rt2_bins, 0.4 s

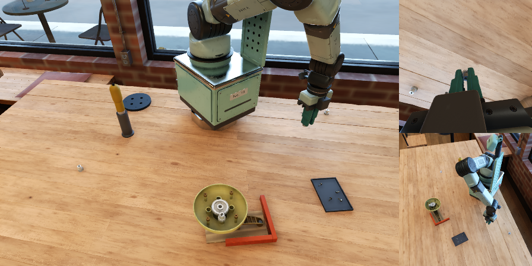R -189 291 75, 0 0 -100, 99 -15 0, 11. Camera 496 680 667, -39 -63 -67, -83 55 -4

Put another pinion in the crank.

0 194 155 147 129 128 106 231
